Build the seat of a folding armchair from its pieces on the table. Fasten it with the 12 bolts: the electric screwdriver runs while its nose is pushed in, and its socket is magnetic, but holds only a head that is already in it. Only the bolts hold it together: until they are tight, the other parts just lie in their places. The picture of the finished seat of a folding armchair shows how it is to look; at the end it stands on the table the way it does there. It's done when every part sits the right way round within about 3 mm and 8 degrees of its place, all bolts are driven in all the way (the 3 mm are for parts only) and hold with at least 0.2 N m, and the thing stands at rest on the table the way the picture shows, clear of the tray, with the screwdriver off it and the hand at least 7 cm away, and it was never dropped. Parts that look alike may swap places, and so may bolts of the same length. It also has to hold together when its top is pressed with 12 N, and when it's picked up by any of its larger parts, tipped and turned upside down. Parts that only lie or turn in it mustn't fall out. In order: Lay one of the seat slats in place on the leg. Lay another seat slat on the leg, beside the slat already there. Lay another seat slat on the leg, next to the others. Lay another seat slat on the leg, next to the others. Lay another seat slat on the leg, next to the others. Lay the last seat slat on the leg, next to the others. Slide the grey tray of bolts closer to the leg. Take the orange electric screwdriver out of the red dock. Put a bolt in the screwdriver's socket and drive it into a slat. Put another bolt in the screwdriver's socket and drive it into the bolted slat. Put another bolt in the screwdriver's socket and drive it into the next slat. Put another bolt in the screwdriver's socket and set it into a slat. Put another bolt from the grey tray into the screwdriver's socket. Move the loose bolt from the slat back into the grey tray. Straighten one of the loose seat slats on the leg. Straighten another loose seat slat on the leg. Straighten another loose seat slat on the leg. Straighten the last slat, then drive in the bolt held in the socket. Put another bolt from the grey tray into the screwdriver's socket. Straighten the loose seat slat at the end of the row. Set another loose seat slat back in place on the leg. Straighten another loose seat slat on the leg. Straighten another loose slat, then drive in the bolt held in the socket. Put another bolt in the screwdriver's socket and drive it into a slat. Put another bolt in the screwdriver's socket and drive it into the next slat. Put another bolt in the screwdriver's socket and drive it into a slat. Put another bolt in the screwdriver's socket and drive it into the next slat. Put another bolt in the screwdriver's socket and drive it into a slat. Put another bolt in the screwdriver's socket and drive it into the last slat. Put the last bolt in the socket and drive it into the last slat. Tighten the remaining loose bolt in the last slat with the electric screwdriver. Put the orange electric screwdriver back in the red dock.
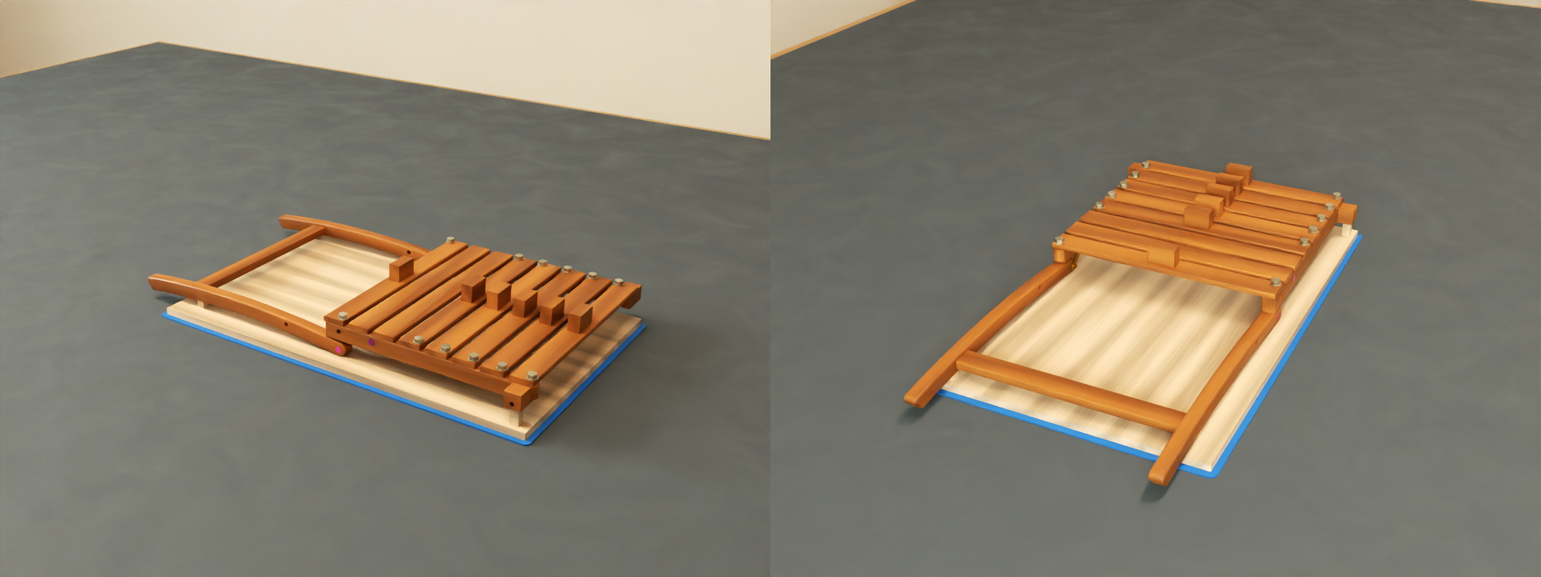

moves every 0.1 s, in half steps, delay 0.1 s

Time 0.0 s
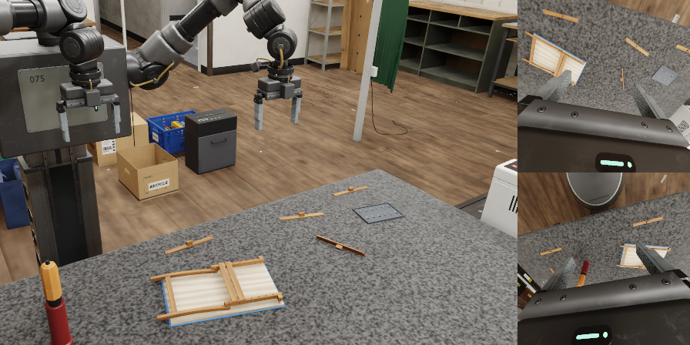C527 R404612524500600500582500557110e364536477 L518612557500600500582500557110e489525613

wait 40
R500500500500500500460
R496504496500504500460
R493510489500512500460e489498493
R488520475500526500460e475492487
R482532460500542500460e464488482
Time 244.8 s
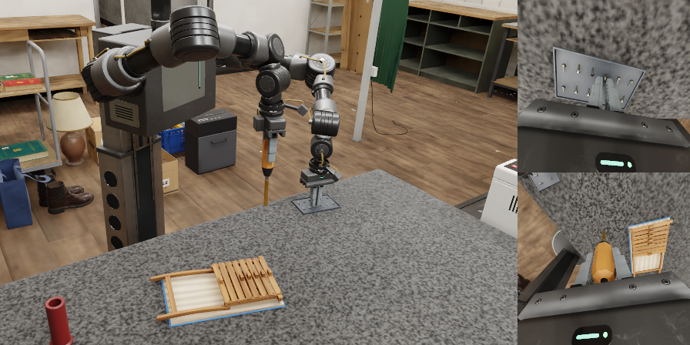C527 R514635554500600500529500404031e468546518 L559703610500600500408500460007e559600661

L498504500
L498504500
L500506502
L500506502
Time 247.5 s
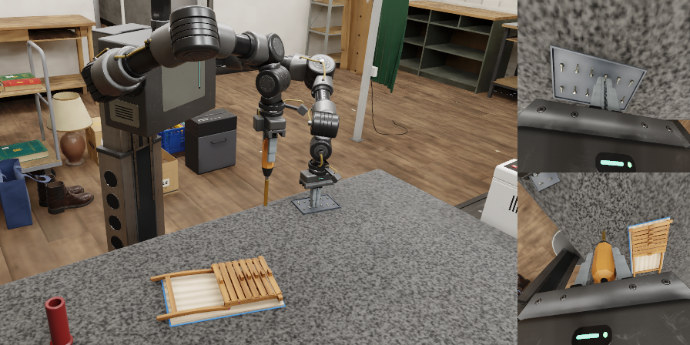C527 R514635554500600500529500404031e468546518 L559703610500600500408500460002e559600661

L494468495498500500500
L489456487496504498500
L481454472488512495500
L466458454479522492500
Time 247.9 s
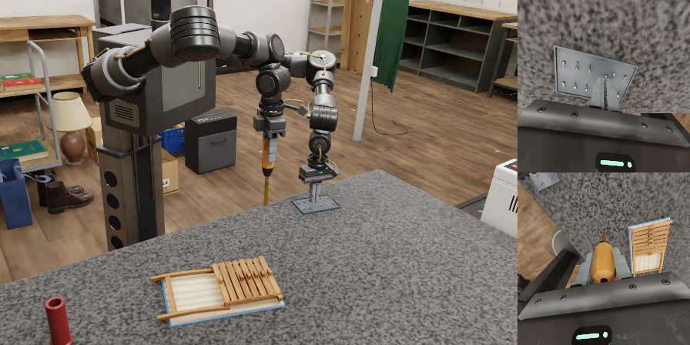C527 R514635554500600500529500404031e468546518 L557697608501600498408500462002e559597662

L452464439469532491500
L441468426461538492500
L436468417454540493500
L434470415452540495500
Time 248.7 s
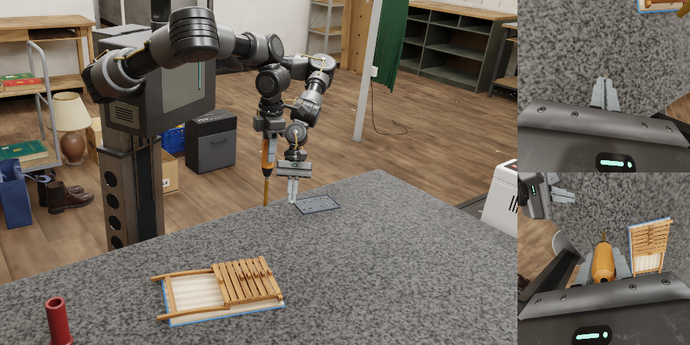C527 R514635554500600500529500404031e468547518 L534684578494581442401500510002e560602671

L435484425432524513500
L437488429430522517500e463614524
L444490436434518517500
L451492447442514516500
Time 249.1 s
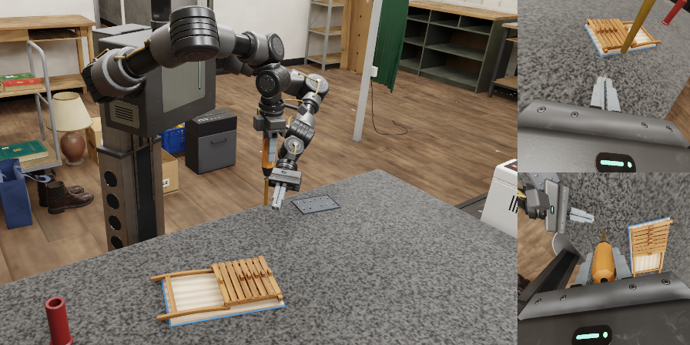C527 R514635554500600500529500404031e468546518 L520680561474542413404499528002e554626678

L460496458452512513500
L473496471467508511500
L485496484479504506500
L493498493
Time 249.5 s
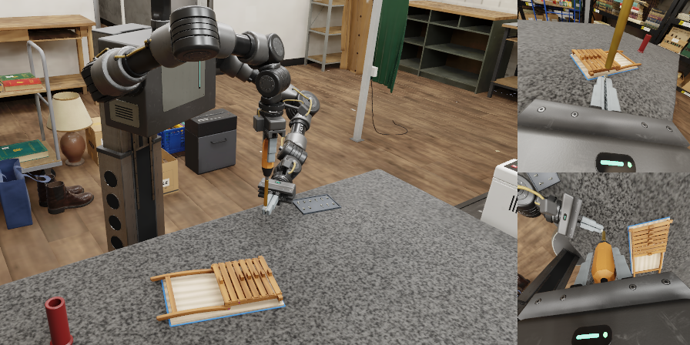C527 R514635554500600500529500404031e468546518 L514679555466518408406500534002e548639675

hold
L498498500
hold
hold
L500500500
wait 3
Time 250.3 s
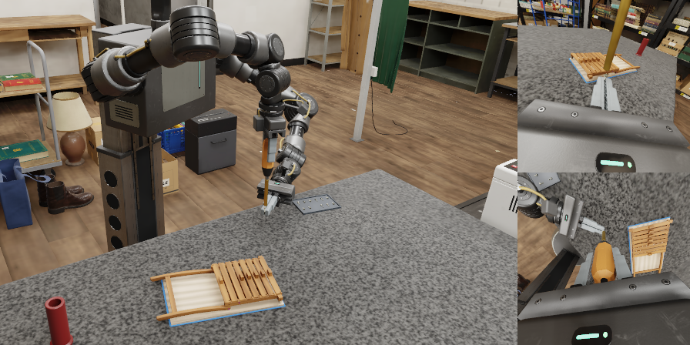C527 R514635554500600500529500404031e468546518 L514679554466516407406500534002e547639675

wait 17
R498500502
R498502504
R497504506
R498506502
R498506500
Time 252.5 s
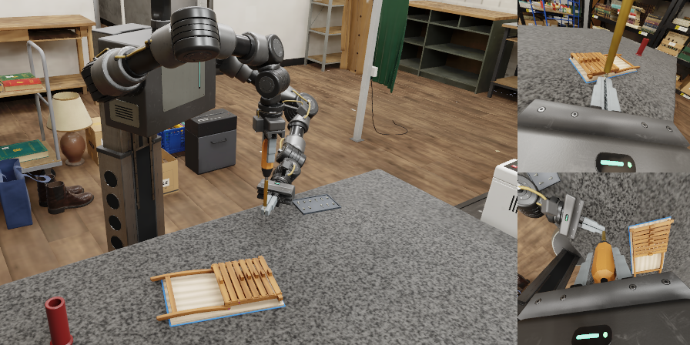C527 R514636555500600500529500404031e468547518 L514679555466516407406500534002e547639675

R500506498
hold
R500500504
hold
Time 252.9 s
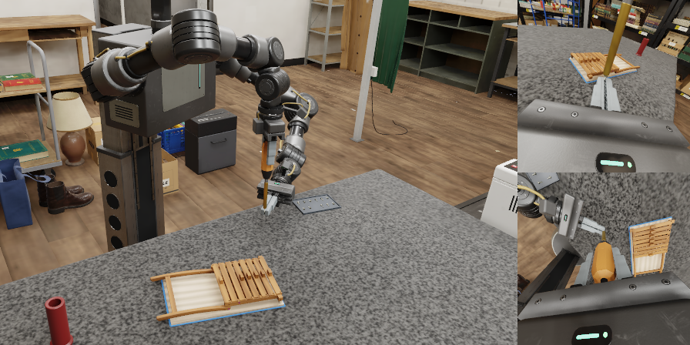C527 R514637554500600500529500404031e469548517 L514679554466516407406500534002e547639675

R496498502
R496498498
R500500496
R504500496
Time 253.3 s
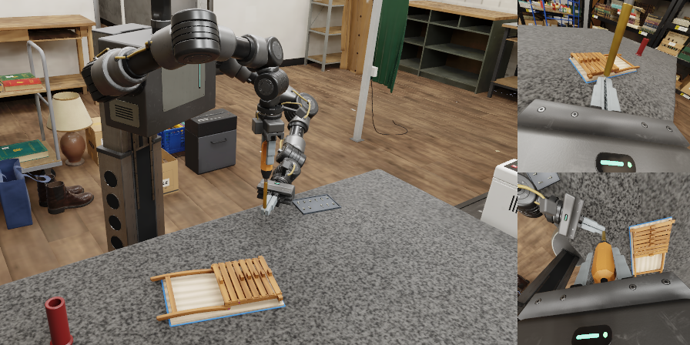C527 R513637555500600500529500404031e468548517 L514679554466516407406500534002e547639675

R504500502
R499500506
R494500503
R492500497
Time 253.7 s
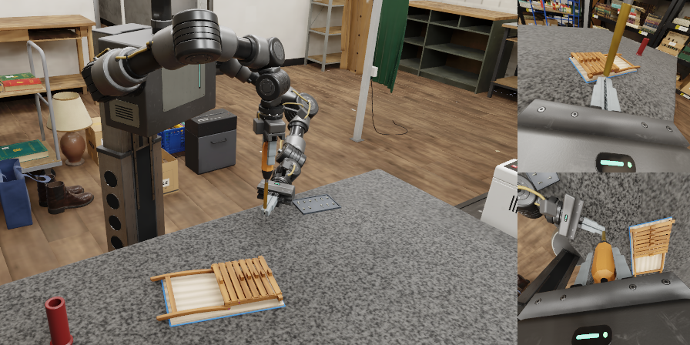C527 R514638555500600499530499404031e469548517 L514679555466516407406500534002e547639675

R498502496
R502502498
R504502504
R501502508
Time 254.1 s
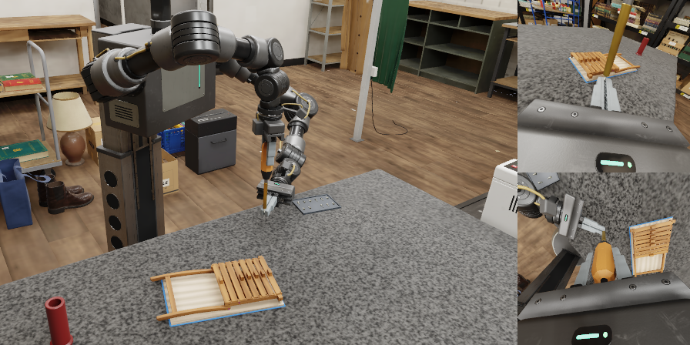C527 R514638555500600500529500404031e469548517 L514680554466517407406500534002e547639675

R498502504
R496502498
R499502492
R501502492
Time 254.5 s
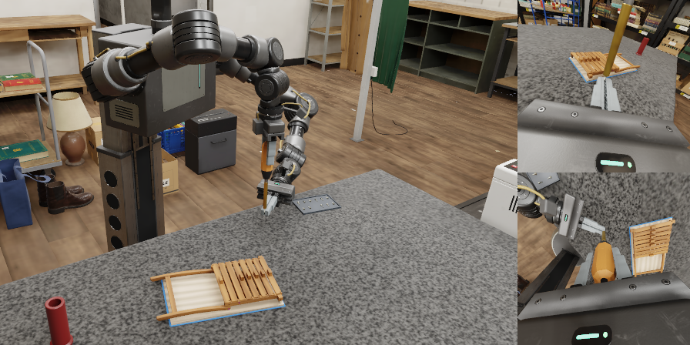C527 R514638555500600500530500404031e469548517 L514680554466517407406500534002e547639675

hold
hold
hold
hold
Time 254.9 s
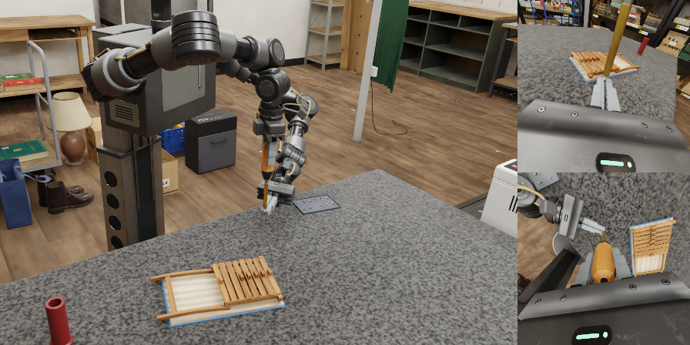C527 R514638554500600501529501404031e469549517 L514679554466517407406500534002e547639675

hold
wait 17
R498502500
R498502504
R497506506
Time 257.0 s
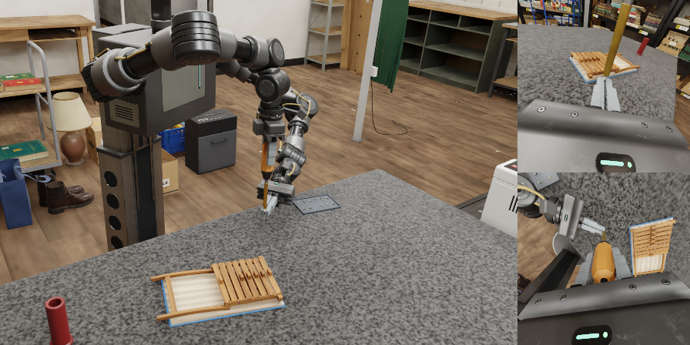C527 R514638554500600500529500404031e469549517 L514680554466517407406500534002e547639675

R497510506
R498512504
R498510502 L500496500498500502500
L500492498492500503500
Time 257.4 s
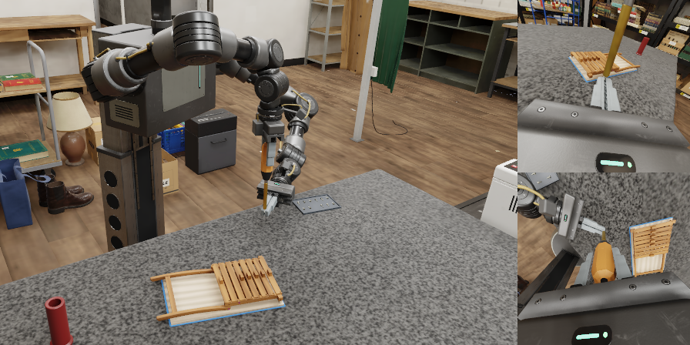C527 R514639555501600499530499404031e469549517 L514680555466517407406500534002e547639675

R498506500 L500490496483500506500
L498492496479500508500
L499492494477500510497
L501492494481500506500
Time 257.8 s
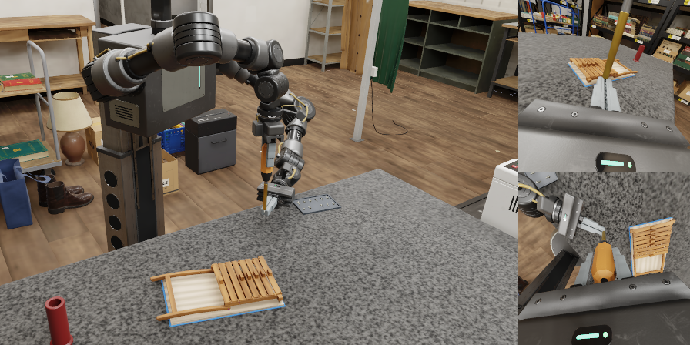C527 R513639555501600499530499404031e469549517 L513679554465504406406500535003e544645675

hold
R498500504 L500494498496498502505
R498494504
R498494504
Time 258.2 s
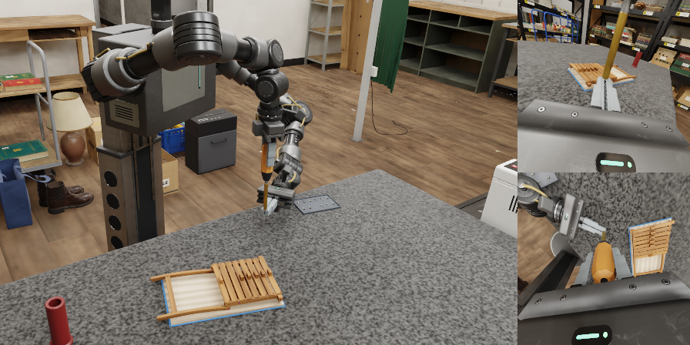C527 R514638555501600499530498404031e469548518 L514678553466500406406500534002e542647675

hold
L500498500500500500505
hold
hold
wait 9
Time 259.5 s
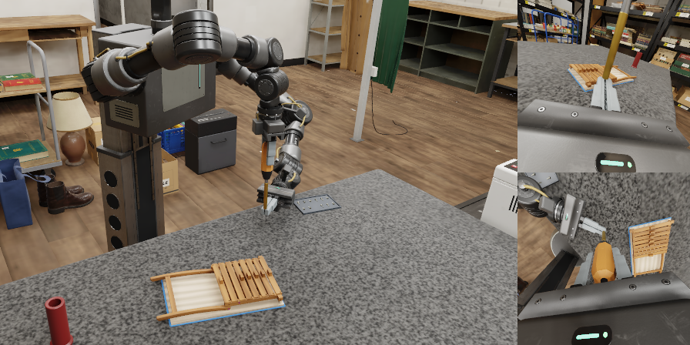C527 R514638555501600499529498404031e469548518 L514678554465500406406500535002e542646675

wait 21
L500498500500500500514
L500498500500500500510
hold
L498498500498500502500
R502500500
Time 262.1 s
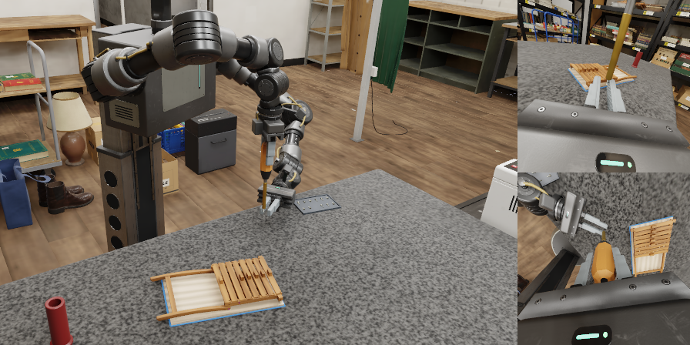C527 R513638555499600500530500404031e469548518 L514678554465501406406500535015e542646675

R502490500 L499502508
R500478500 L504506521500500500495
R497476488 L512512537506498499497
R493482469 L521514548515496495500
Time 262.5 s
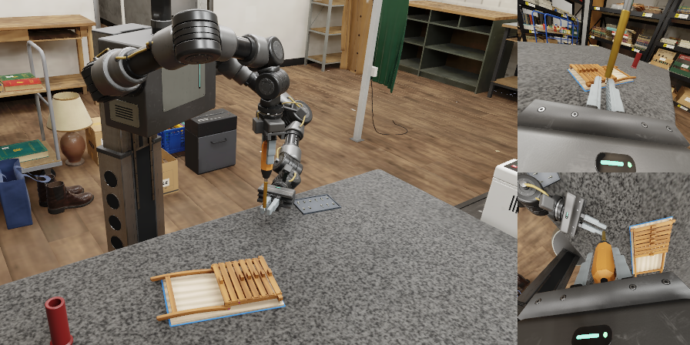C527 R513636555500600500530500404031e468547517 L515679556466500406406500534007e543646678

R484498442 L529512551529492491500
R474510419 L535510548546488485500
R466516402 L538508544558484482500
R460516394e440508440 L541510548566484483500e554394507
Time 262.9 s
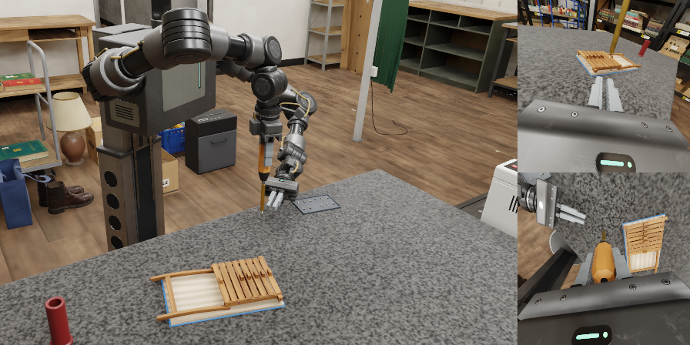C527 R510636543500600500529500404031e460548507 L521681566473524407404500528007e551633687

R460518394 L545508553566482485500
R462520396 L551508557568478487500
R466522396 L552512562567474489500
R468522396 L552516566565472492500
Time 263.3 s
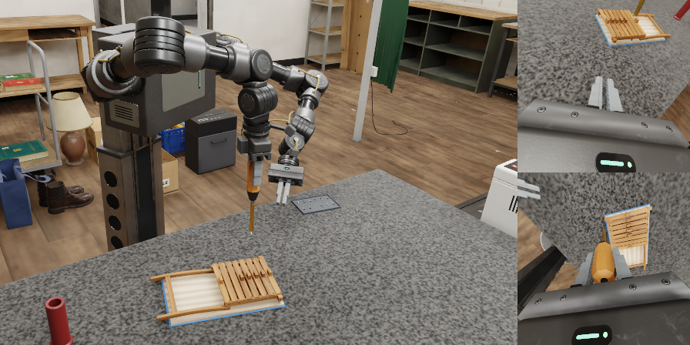C527 R502641521500600500530500404031e448552496 L530683577489565425401499514007e559613683

R468522396 L553518568565466496500e515406429
R468522398 L553520572562462500500
R466522398e454516473 L557522576560458504500
R468522400 L556526578556454508500
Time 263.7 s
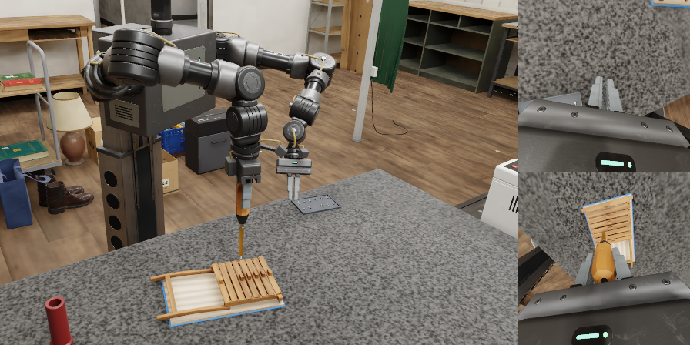C527 R496646500500600500530500404031e438556489 L540687590503590457400499490007e561598671

R473522413 L553526574551454511500
R477524425 L543526571547456515500
R483526448 L533528556539464514500
R489524469 L522528540527474511500e493504471
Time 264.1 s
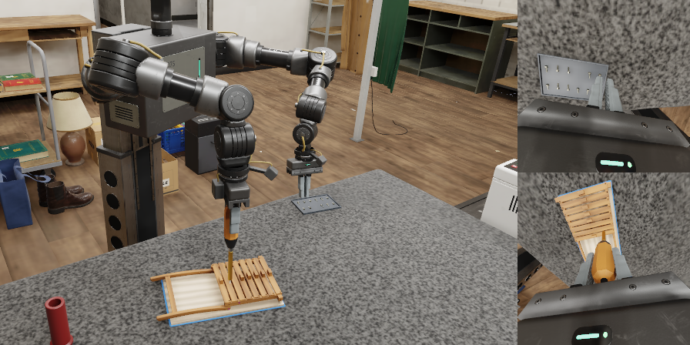C527 R491651483500600500529500404031e433560485 L550692605504599490408499461007e560595664

R495516487e499516494 L512530523515486508500
L505530513
L500522504502498500500
hold
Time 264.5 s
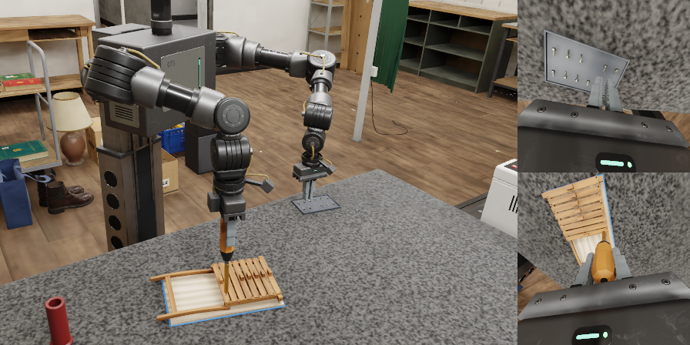C527 R490654481500600500530500404031e433562485 L552698609499600500412499453007e559598661

hold
hold
hold
hold
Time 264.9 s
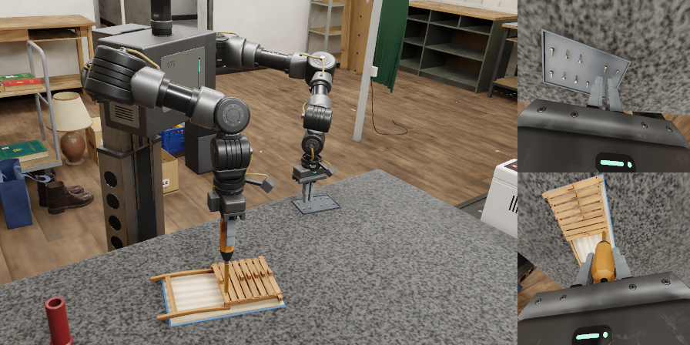C527 R490654481500600500529500404031e433562485 L552698609500600500412500452007e559598661

hold
hold
hold
L500500500
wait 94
R500498498 L500502500
R505498494 L500508498
R509500491 L503516494
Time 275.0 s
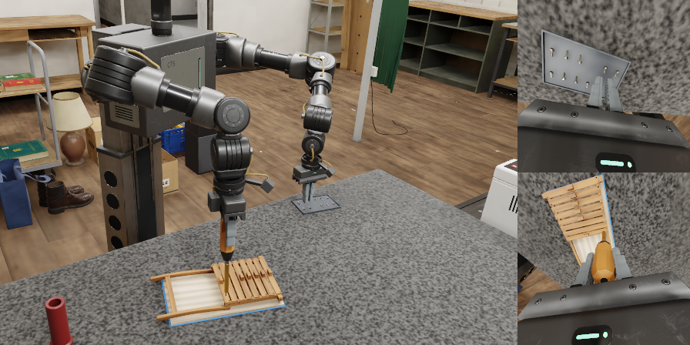C527 R490654480500600500529500404031e433562485 L552698609500600500412500452007e559598661

R511502489 L503520494
R509506491 L502518498
R505506494 L502516500
R500504498 L502512500
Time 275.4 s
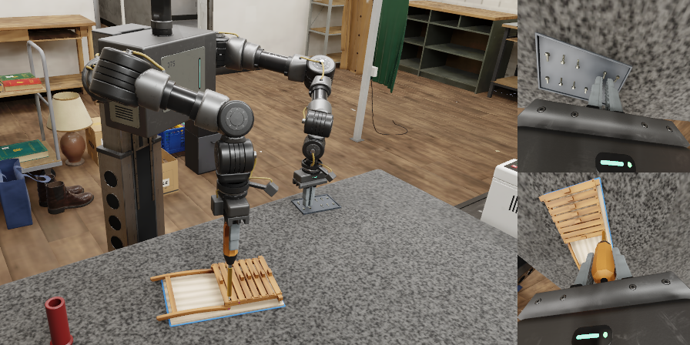C527 R492655478500600500530500404031e435564485 L553703608500600500412500452007e558601659

hold
R498500504 L500502500
hold
R498498502
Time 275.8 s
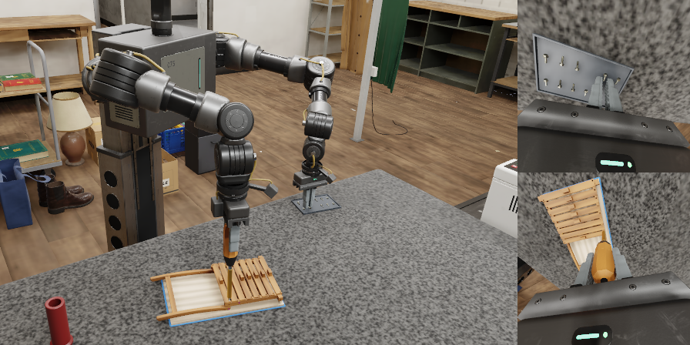C527 R492656479500600500529500404031e435564485 L553703608500600500412500452007e558602659

R498498498
R500500498
hold
R502498502
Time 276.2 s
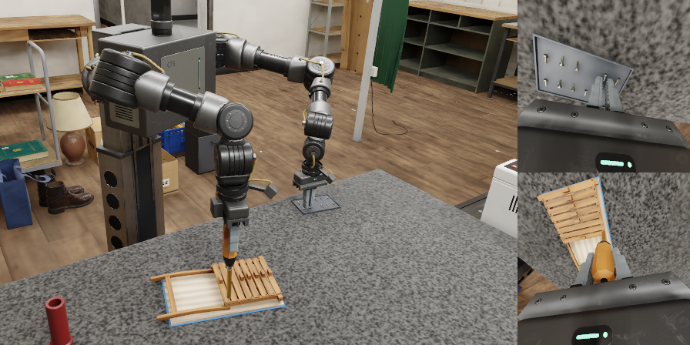C527 R492656478500600500529500404031e435564485 L553703608500600500412500452007e558602659

R502498502
R500498504
R498498502
hold
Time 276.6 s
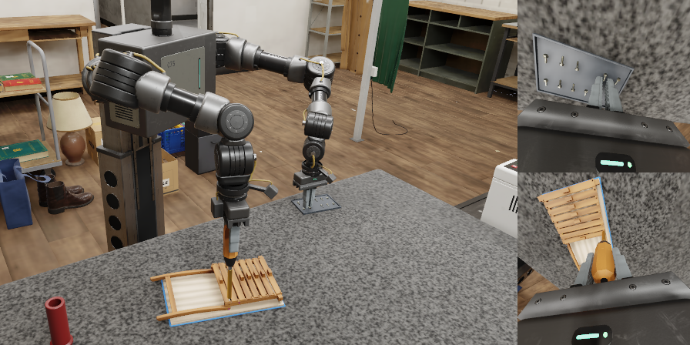C527 R492656479500600500529500404031e435564485 L553703608500600500412500452007e558602659

R496496498
R498496498
R500498498
R504498500
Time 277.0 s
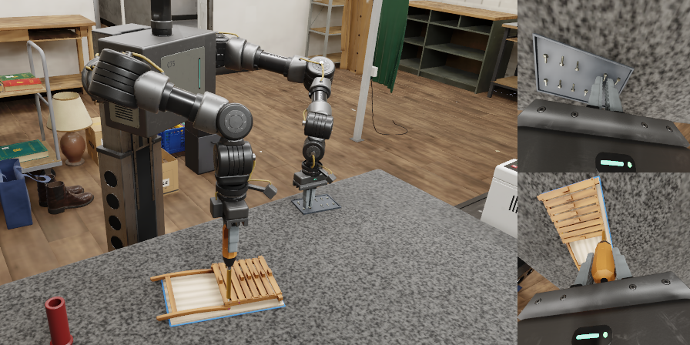C527 R492656478500600500529500404031e435564485 L553703608500600500412500452007e558602659

hold
R502496504
hold
R498498504
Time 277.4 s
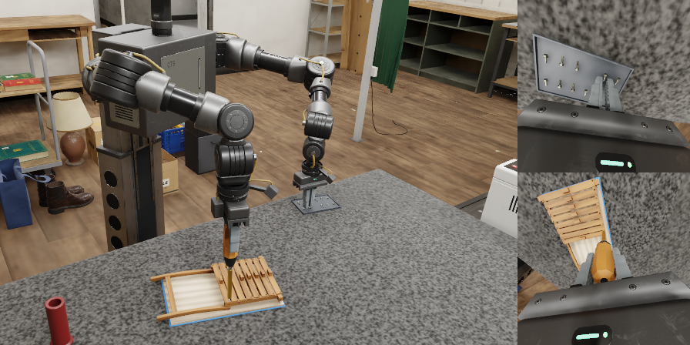C527 R492656478500600500530500404031e435564485 L553703608500600500412500452007e558602659

R496498500
hold
R500498496
R502498496
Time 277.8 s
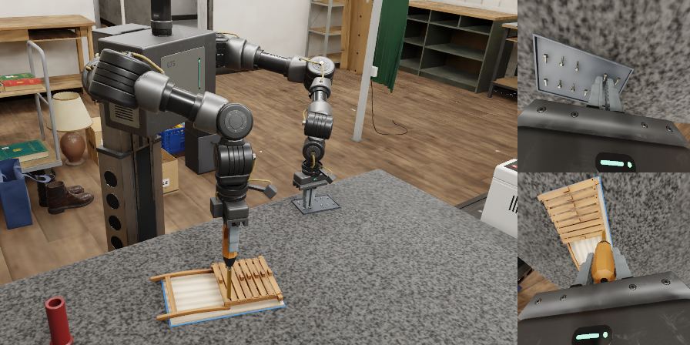C527 R492656478500600500529500404031e435564485 L553703608500600500412500452007e558602659

R504498498
hold
R500498504
R497498506
